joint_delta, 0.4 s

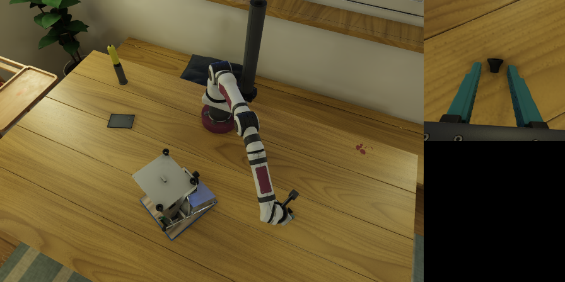R joints -39 74 47 5 88 31, 316 414 18, -47 27 -84, 50 86 0, 38. Camera 768 315 1054, -51 -23 -83, -41 91 -1

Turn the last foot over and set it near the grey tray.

R468446573472409575500
